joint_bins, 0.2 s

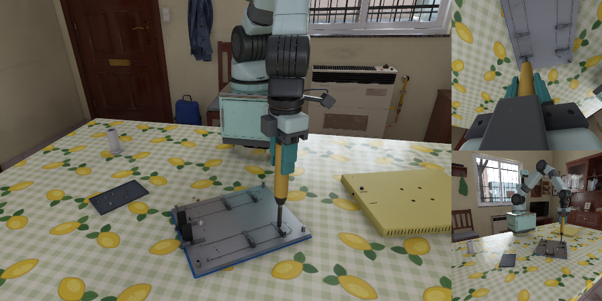R joints -34 37 -21 107 21 40 54, 444 117 958, -1 1 -100, -80 -60 1, 31. Camera 1001 154 1282, -85 -25 -46, -26 96 -4

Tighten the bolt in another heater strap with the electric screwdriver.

128 128 128 129 128 127 128 0
